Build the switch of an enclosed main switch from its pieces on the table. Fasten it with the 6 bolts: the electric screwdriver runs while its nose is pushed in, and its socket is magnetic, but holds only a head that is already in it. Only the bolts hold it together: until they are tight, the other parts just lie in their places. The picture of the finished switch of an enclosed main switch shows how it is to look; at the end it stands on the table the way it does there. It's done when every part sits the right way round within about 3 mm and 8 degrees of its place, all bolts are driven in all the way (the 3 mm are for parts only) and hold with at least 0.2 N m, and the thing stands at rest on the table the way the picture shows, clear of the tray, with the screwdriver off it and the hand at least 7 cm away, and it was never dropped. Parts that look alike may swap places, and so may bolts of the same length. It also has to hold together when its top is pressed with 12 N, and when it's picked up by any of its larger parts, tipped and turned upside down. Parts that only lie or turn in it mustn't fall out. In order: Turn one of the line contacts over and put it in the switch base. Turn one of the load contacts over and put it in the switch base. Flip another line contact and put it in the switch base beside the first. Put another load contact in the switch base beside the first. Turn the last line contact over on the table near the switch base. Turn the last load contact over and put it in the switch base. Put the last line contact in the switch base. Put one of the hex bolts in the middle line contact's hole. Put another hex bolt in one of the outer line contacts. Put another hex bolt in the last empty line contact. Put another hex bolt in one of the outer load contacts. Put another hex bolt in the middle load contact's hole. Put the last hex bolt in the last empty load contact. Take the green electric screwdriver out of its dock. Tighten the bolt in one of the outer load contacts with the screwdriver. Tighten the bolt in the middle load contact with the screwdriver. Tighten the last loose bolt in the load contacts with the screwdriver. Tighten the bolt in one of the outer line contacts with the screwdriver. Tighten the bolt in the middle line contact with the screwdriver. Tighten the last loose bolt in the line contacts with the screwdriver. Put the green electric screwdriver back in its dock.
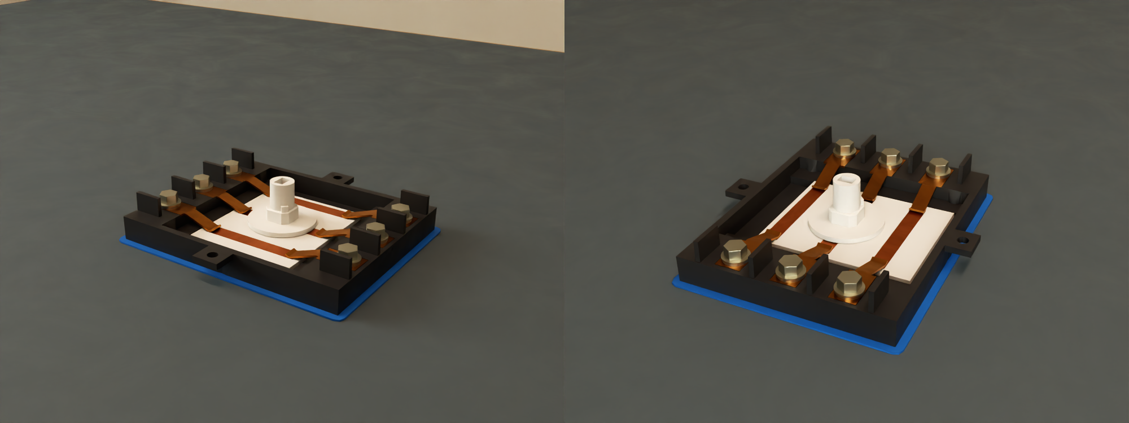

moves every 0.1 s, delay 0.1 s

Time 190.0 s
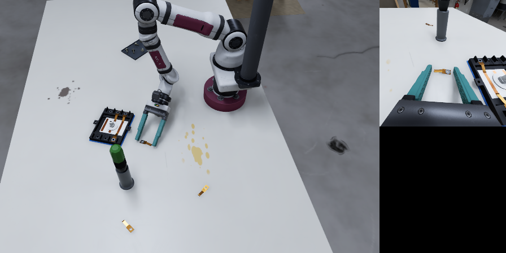C551 R466724411467550420407500538056

R500489498498497498496
R501488497497490497500
R502490497497483496500
R503494499500477497496
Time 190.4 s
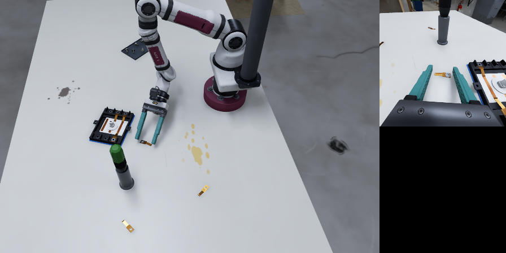C551 R466720410474549417405503531052

R504498501505472499500
R503500503510471502496
R503501503514471506500
R503500502516472509496
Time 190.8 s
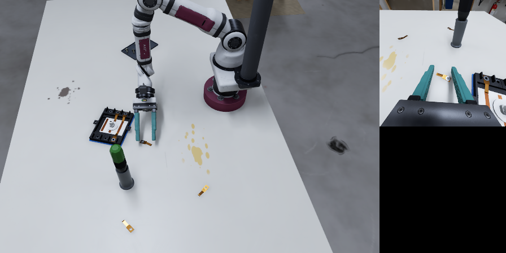C551 R468719410511557418401503489044

R502500501517473510500
R501500501518475511496
R502500502518476512500
R502499501518477514496
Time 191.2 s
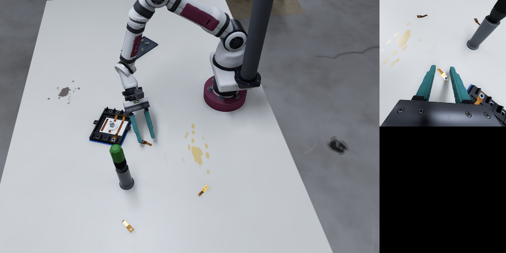C551 R469719410528578444412497452036

R502499501519477515500
R501499501518477516496
R500499501517478517500
R500500500516478517496
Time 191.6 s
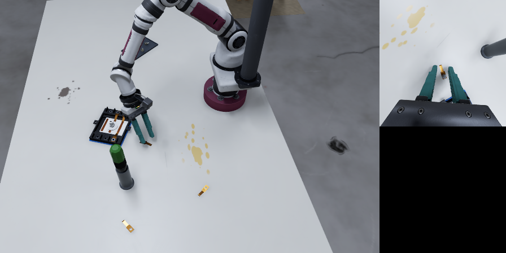C551 R469718411524593472431496427028

R501501500514479517500
R500502499510484514496
R500504499506489510500
R500504499503493505500
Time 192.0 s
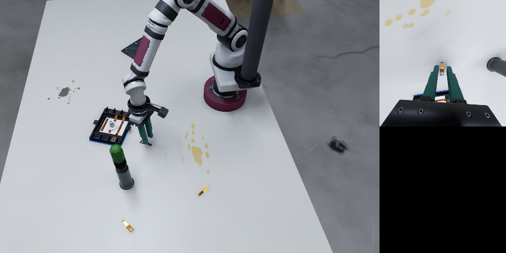C551 R469718410505600496456498410020

R501503500
hold
hold
hold
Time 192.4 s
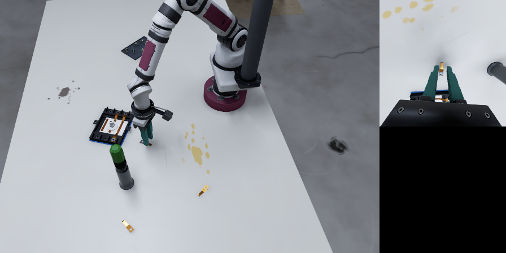C551 R469720410501600499462499408020

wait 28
R500501500
R500502500
R499505501500500500496
R499509502
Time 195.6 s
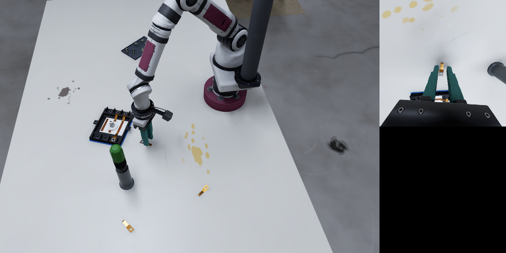C551 R469721410501600499462499408020

R500512502501500500495
R500511501
R500508500
R499504500
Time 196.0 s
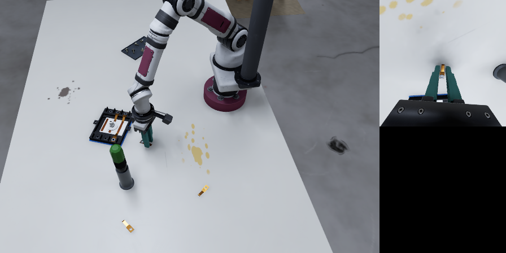C551 R469725411501600500462500408015

hold
hold
R500500500499499500485
hold
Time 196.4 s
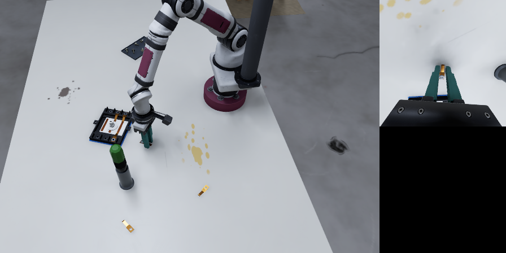C551 R469726411501600499462499407014

R500500500500500500500
hold
hold
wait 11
R500498500
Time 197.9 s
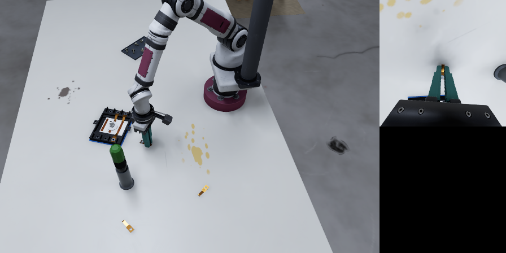C551 R469726411501600499462499407007

R500495500500499500500
R499490501500498501500
R494484502499493501500
R488480503499485500500
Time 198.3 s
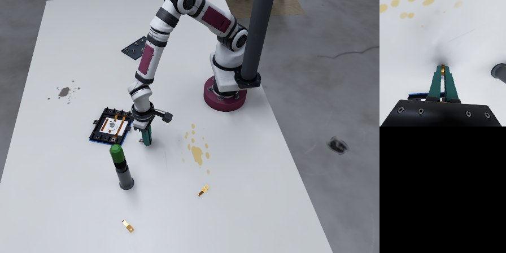C551 R468721411500600498467498406007

R483480504499478501500
R479483506499473501500
R477485507498470501500
R476488507498469501500
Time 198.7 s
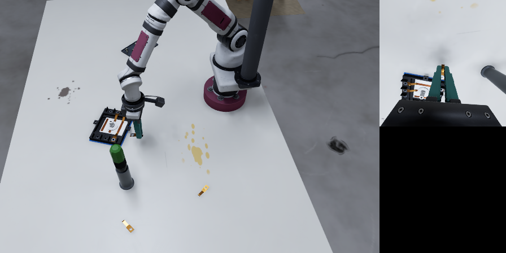C551 R460714413500600495504495400007

R476491507498469502500
R477493507499468502500
R477495507499468502500
R477497506498468502500
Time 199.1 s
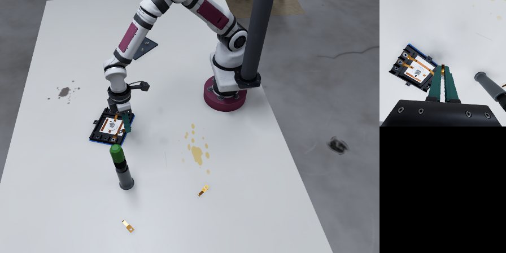C551 R450710416500600493549494413007

R477500506498468502500
R477502507498468502500
R477505507498469502500
R478508506497469502500
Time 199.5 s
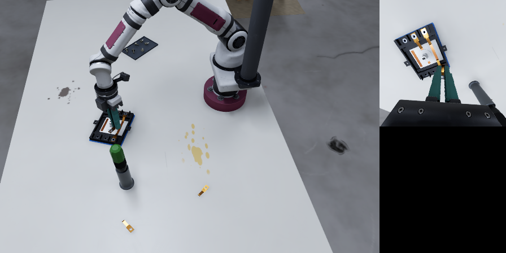C551 R440711419502599490583492445007

R480511505497473502500
R485515504498479501500
R490517503499486501500
R495516501499493501500
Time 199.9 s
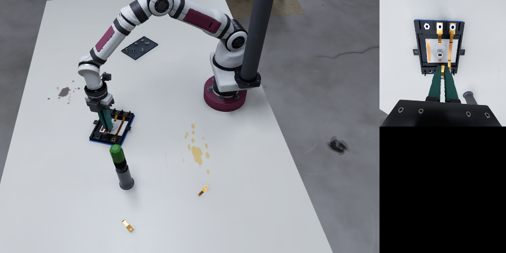C551 R434716420505599488596492473007

R498512500
R500507500
R500503500
hold
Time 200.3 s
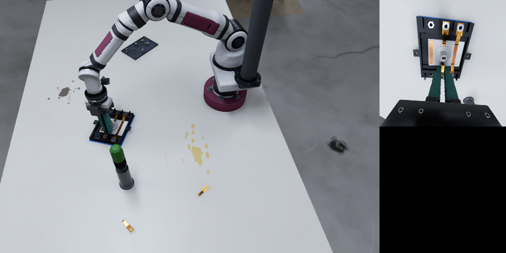C551 R433720420504599488597493477007

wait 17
R500501500
R500503500
R500505500
R500505500
